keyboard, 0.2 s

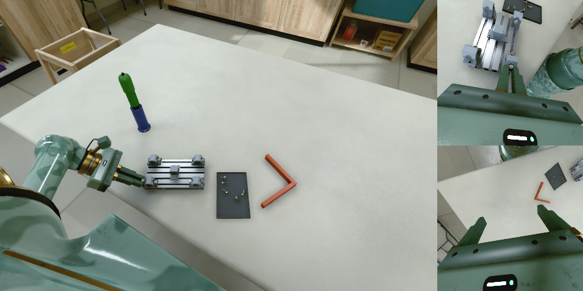R 310 137 95, 0 100 1, -87 0 50, 110. L -233 561 305, 77 64 -4, 0 -6 -100, 8. Base. Camera 604, 0 79 61, 100 0 0

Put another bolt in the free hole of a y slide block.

L> a1 f1 x8
